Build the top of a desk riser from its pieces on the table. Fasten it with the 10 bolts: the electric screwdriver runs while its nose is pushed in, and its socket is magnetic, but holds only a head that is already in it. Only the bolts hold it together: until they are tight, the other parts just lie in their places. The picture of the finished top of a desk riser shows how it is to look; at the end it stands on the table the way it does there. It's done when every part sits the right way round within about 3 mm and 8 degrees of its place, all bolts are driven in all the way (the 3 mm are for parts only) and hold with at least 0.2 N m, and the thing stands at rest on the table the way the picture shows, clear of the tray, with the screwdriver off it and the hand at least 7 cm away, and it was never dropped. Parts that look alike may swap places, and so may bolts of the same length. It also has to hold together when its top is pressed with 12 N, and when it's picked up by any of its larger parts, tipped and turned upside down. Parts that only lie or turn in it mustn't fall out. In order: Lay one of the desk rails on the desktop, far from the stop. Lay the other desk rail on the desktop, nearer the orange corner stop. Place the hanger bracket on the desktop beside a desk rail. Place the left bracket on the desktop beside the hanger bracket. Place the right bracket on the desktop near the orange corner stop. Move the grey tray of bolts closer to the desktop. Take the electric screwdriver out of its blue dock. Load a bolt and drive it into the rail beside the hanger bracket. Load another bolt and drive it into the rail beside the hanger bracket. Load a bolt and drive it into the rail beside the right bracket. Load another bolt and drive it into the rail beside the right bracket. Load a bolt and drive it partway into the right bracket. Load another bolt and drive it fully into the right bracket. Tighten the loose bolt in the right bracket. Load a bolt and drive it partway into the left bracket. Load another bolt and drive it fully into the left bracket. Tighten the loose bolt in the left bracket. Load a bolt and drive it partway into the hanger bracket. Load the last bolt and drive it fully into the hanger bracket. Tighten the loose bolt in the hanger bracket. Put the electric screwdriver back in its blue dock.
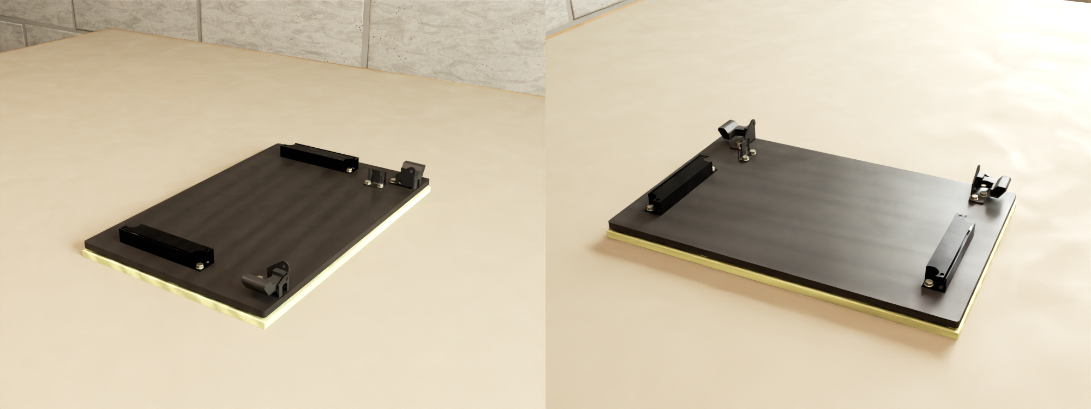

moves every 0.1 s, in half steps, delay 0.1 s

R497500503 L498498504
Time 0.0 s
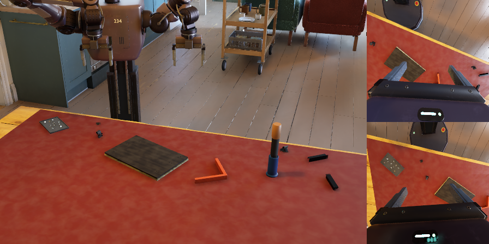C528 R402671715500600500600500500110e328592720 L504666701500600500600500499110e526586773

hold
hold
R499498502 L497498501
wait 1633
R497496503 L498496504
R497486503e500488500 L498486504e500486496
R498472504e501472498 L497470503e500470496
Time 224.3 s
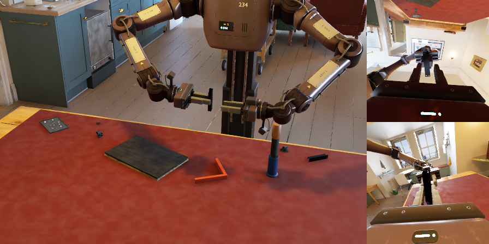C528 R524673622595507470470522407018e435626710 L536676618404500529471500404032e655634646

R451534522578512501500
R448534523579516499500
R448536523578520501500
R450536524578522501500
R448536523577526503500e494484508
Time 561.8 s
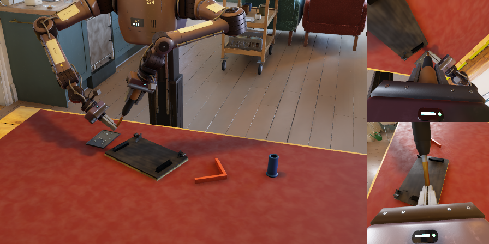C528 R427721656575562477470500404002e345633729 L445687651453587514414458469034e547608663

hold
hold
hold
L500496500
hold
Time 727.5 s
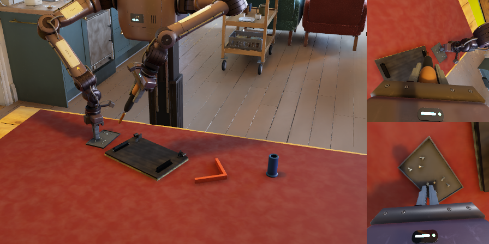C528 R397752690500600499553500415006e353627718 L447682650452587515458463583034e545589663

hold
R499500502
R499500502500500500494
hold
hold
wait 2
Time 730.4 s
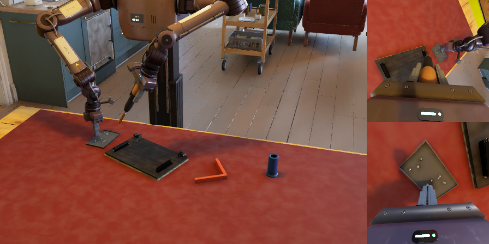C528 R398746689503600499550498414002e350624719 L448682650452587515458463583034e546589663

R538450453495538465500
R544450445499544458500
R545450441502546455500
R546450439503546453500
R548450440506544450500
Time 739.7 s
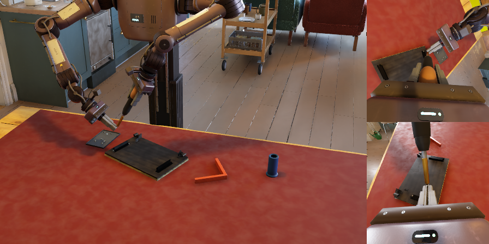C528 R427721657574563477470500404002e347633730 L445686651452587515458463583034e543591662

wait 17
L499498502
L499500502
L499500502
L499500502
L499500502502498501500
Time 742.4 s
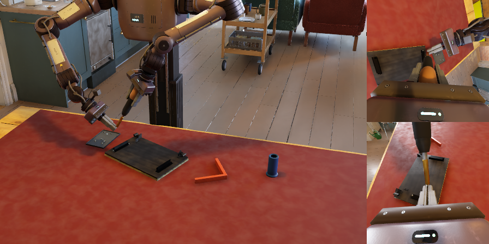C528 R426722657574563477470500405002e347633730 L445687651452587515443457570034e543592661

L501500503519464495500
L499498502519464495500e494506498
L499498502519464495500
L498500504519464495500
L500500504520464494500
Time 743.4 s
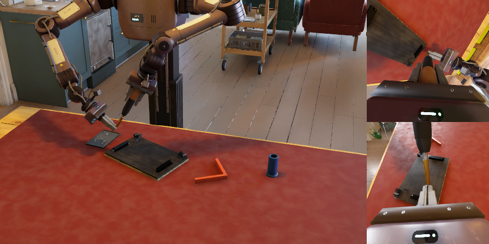C528 R426722657574563477470500404002e347633730 L445687650452587514412452498034e545598662

L500498504520466494500
L499498502520466494500
L498500504518468495500e493504497
L498500504510482498500
L501500503502496501500
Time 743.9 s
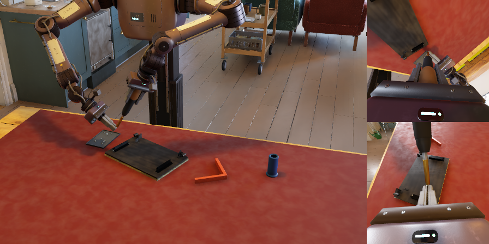C528 R426721657574563477470500404002e347632730 L445687650453587514416460463034e545600662

L500500504495508502500
L500498504492514503500
L498500504495510502500
hold
hold
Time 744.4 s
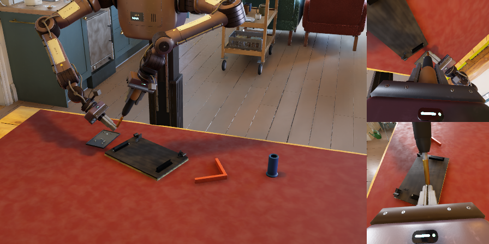C528 R426722657574563477470500405002e348632729 L445687651453587514414458469034e545599662

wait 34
L501498503
L501496503
L503494503
L504492502497504501500
L504488500492514503500
L506486501487526505500
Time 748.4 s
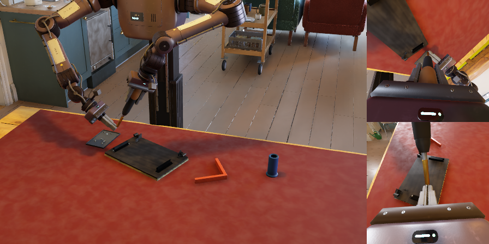C528 R427721656574563477470500404002e348632729 L445687651453587514414458470034e546599662

L506488501477540508500
L506490501470554509500
L504488500465564511500
L504488500462568512500e494478499
R501500503 L506490502462570512500
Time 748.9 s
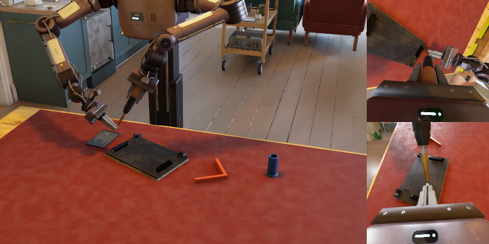C528 R427721657574563477470500404002e348632730 L447684650452587514415450519034e547596662

L506490502462568512500
L506490502467562512500
L504490502472550510500
L502494501482534507500
L501496503489522504500e492490499
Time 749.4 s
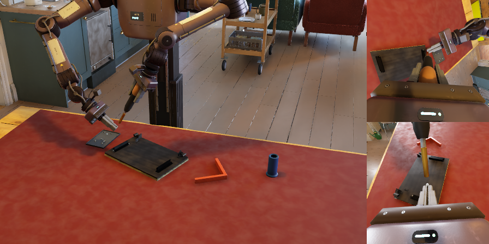C528 R427721657574563477470500404002e348632729 L448682650452586514452460578034e547591663

L501496503495510502500
hold
hold
hold
hold
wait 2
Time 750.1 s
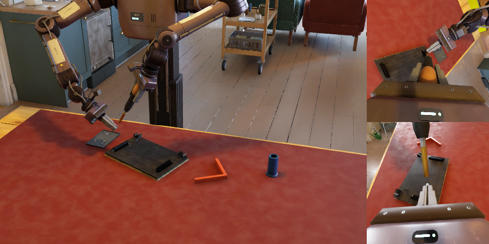C528 R427721657574563477470500404002e348632730 L448682650452586515458462583034e546590663

L501496503500502500500
hold
hold
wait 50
L501500503
L499502502
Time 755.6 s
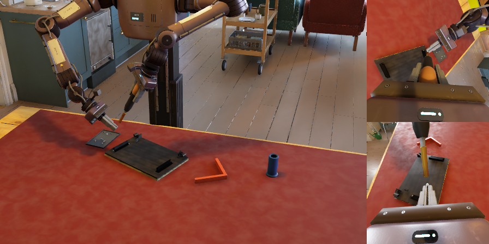C528 R427721657574563477470500404002e348632730 L448682650452586515459462583034e546589663

L497504503
L494508504
L494512504
L494512504
L495506502
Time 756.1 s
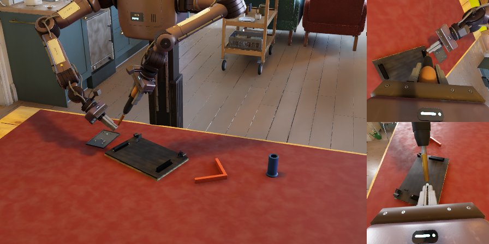C528 R427721657574563477470500404002e348632730 L446685650452586516459462583034e544591662

R499496502 L497502503
hold
R501498503 L501498503
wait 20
L501498503
L500498504
L498500504
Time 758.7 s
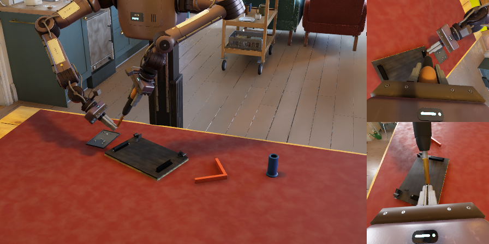C528 R427721657574563477470500404002e347632730 L445687650452586515459462583034e543592661

hold
L499498502500498500500
L498498504502494501500
L500500504507486499500
L501498503512476497500
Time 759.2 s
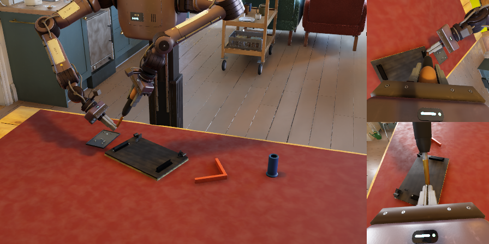C528 R427722657574563477470500405002e347632730 L445687650452586515456461581034e543593661

L501498503516470494500
L498498504518466495500
L498498504519464495500
L498498504519464495500
L501500503519464495500
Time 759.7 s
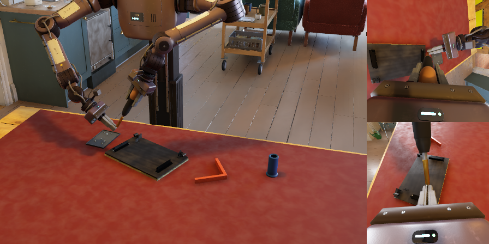C528 R427722657574563477470500404002e347632730 L445687651452587515434454559034e544595661

L501498503518466495500e494504498
L501498503518466493500
L499500502520464494500
L501502503519464495500
L501498503518464495500
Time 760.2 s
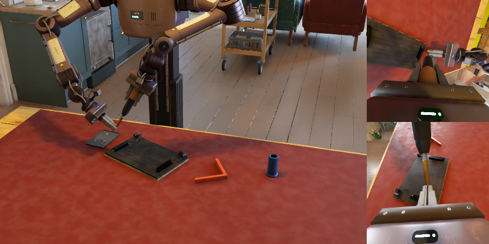C528 R427722657574563477470500404002e348631729 L445687651452587515417450524034e544597661

L501498503518464493500
L499498502518466493500
L499500502518466495500
L501500503518464495500
L501498503519464495500
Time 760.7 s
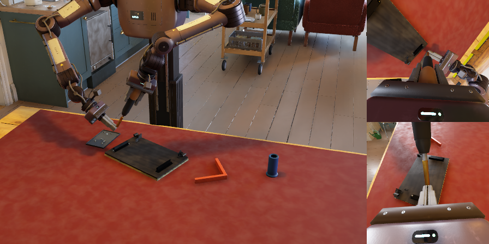C528 R427722657574563477470500405001e348631729 L445687651453587515412454486034e545600662

L501498503518468495500
hold
hold
L499500502495508502500e491492496
Re499508497 L501500503492512503500
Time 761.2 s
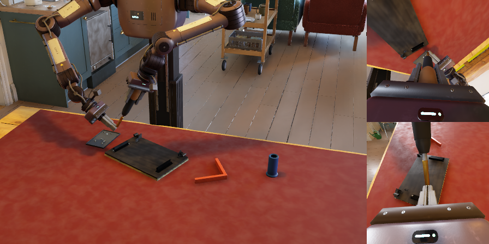C528 R427721657574563477470500404002e348631729 L445687651453587515416461463034e546601662

L501500503493508501500e493496497
Re494510498
Le491494496
Re495510496 L500502504500500500500
Le491496496
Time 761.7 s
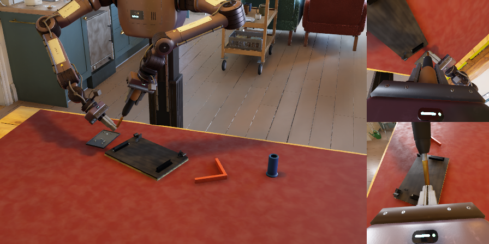C528 R427722657574563477470500405002e349631729 L445688651452587515414458469034e546601662

Re495510496
Le493494497
Re495510496
Le491496496
Re497510497
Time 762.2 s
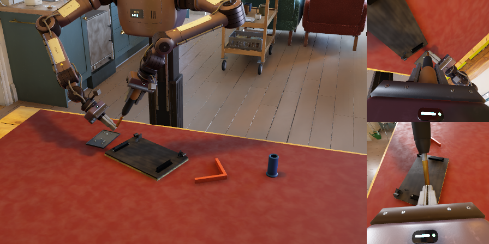C528 R426721656574563476470499405002e348631729 L445687650452587514415458469034e546600662

Le493496497
Re495510496
Le491494496
Re495510496
Le491496496
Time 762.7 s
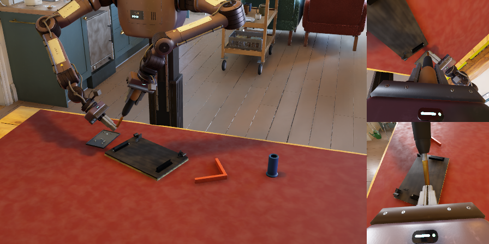C528 R427722657574563477470500405002e349631729 L445688651452587515414458469034e546601662

Re495510496
Le493496497
Re495510496
Le491496496
Re495510496
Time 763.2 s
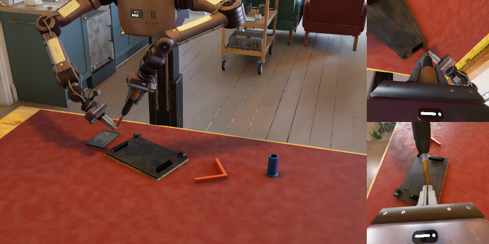C528 R426721656574563476470499405002e349631729 L445687650452587514415458469034e546600662

Le491496496
Re495510496
Le491494496
Re497510497
Le491496496
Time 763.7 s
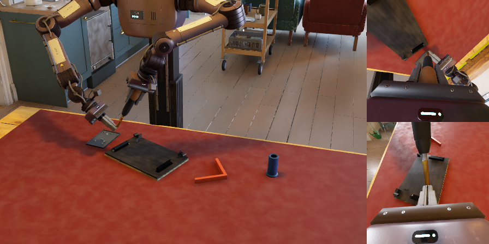C528 R427722657574563477470500405002e349631729 L445688651452587515414458469034e546601662

Re495510496
Le493496497
Re495510496
hold
hold
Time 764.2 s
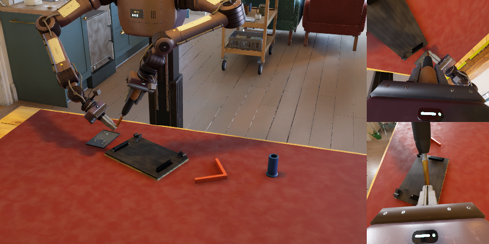C528 R426721656574563476470499405002e349631729 L445687650452587514415458469034e546600662

hold
hold
hold
hold
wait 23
L499498502498502499500
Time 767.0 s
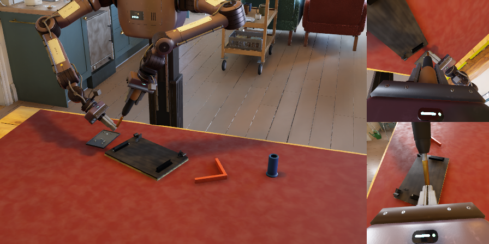C528 R427722657574563477470500405002e348632730 L445688651452587515414458469034e546601662

L499498502495508502500
L499500502490518502500
L501498503485526504500
L501498503482532507500
L501498503480536506500
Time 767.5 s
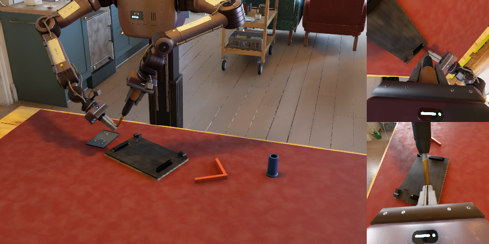C528 R427721657574563477470500404002e348632730 L445688651452587515412453491034e546600662

L499498502480536506500
L499500502480534506500
L501498503480534506500
L501496503480536506500
L501496503480536506500e489486495
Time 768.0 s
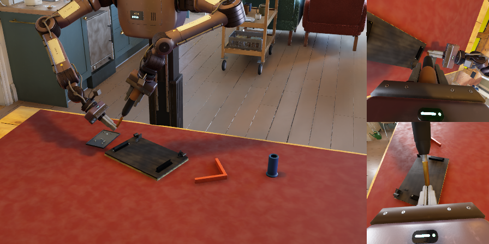C528 R427721657574563477470500404001e348632730 L445688651452587514417450526034e545599662

Re504502495 L499496502480534506500
L499498502481534505500e489490495
L501498503482536505500
L500492500480536506500
L503498503480534506500
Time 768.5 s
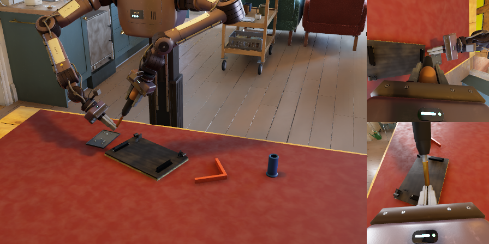C528 R427721656574563477470500405001e348631730 L445687650452587515435454561034e544596661

L501496503480534506500
L501496503482536507500
L501496503484532506500
hold
L501496503
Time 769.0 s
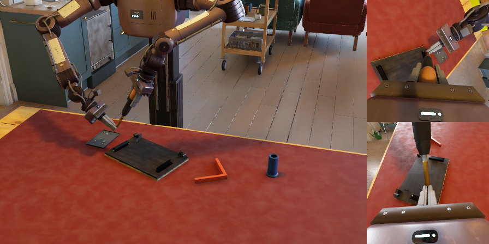C528 R427721657574563477470500404001e349631730 L445688651452586515460463584034e543594661

L501496503504492500500
L501496503507486499500
hold
hold
hold
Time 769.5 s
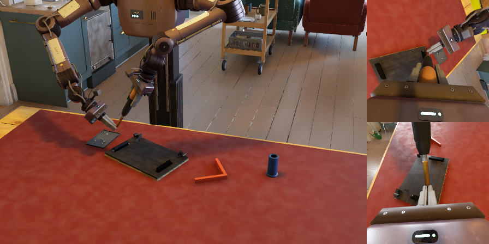C528 R427721657574563477470500404001e349631730 L445688651452586515455461580034e544595661

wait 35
L501498503
R501500503500500500515
hold
hold
hold
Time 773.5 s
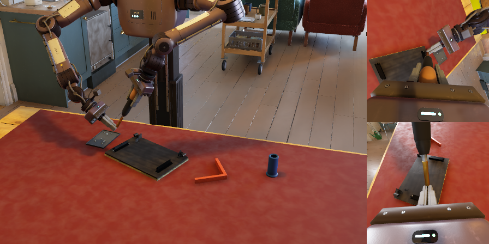C528 R427721657574563477470500404001e349631730 L445688651452586515455461580034e544595661

hold
hold
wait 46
R497496503 L504492502
R491494505 L509486500
R491492507 L519480495501496498500
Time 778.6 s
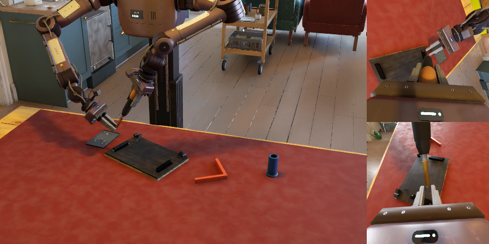C528 R426721657574563477470500404016e348631730 L445687651452586515455461580034e544595661

R493494506501502503484 L530478491501492492500
R510502502 L546486485504486486500
R532510496502504505500 L562498479505476478500
R559518490503508508500 L578516471504466471500
R581522485503508508500 L586530463504460465500
